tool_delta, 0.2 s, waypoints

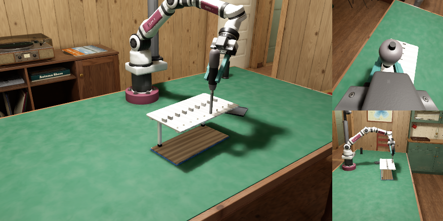R 154 304 935, -37 76 -54, -82 0 57, 29. Camera 570, 0 41 91, 100 0 0

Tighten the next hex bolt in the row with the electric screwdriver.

R498501503499500501471
